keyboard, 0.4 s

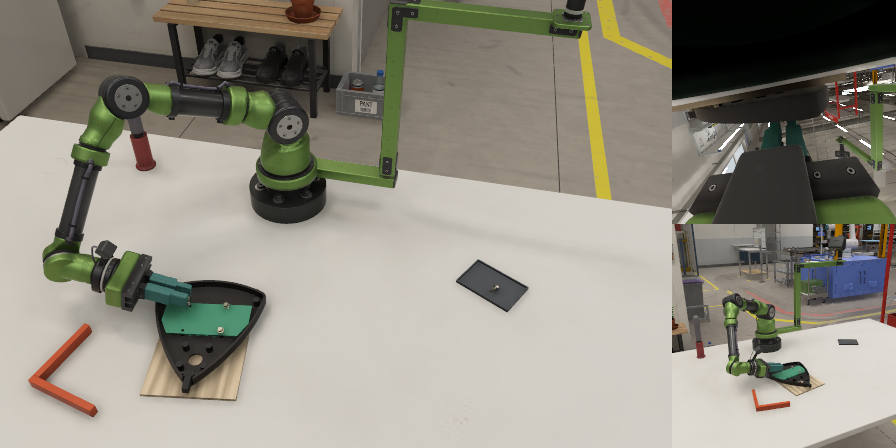R -275 824 729, 96 24 -14, 14 -1 99, 11. Camera 878, 0 67 74, 100 0 0

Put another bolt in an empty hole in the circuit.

> d1 f5 w2 x5
